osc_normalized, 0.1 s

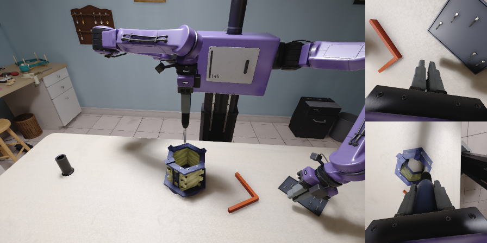R 350 -160 321, 0 1 -100, -100 -7 0, 35. L 467 246 60, -8 -37 -92, 26 89 -38, 9. Base. Camera 889 -95 620, -82 -12 -56, -15 99 1

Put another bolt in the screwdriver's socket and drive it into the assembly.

[0.000, 0.000, 0.000, 0.000, 0.000, 0.000, 0.48, -0.005, 0.095, -0.028, 0.088, -0.088, -0.112, 0.80, 0.000, 0.000, 0.000]
